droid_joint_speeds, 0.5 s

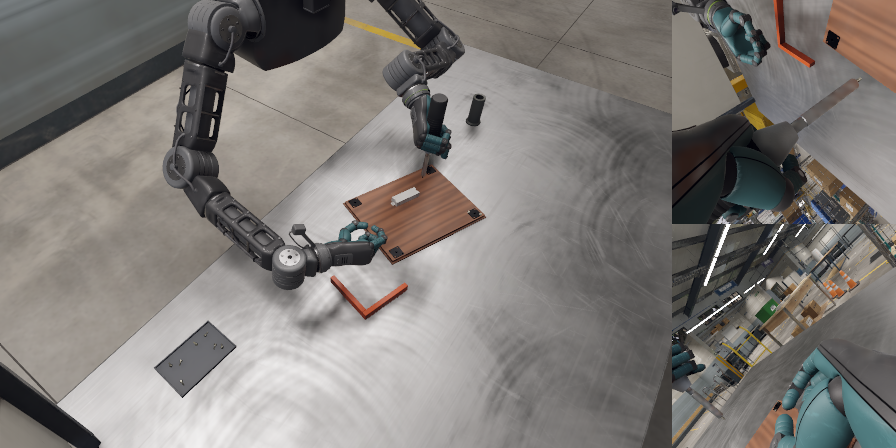R joints 13 39 -12 78 125 -69 -8, 516 -243 139, -29 94 -15, 95 30 1, 0, tips 17 36 106, 18 58 108, 7 44 74, -10 40 66. L joints 48 20 -64 114 2 -72 -42, 571 -25 262, 92 29 -25, -20 92 33, 0, tips 36 -63 102, 20 -35 73, 5 -34 72, -9 -30 68. Torso joints 332. Base. Camera 936 -801 962, -45 47 -76, 72 69 0

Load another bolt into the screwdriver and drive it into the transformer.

[-0.11, 0.38, 0.16, -0.10, -0.11, -0.16, -0.31, 0.96, 0.000, -0.006, 0.000, 0.001, 0.005, 0.000, 0.000, 0.000, 0.000, 0.000, 0.000, 0.000, -0.16, 0.26, -0.06, 0.16, -0.02, 0.29, -0.02, 1.00, 0.000, 0.000, 0.000, 0.000, 0.000, 0.000, 0.000, 0.000, 0.000, 0.000, 0.000, 0.000, 0.000, 0.000, 0.000, 0.000]
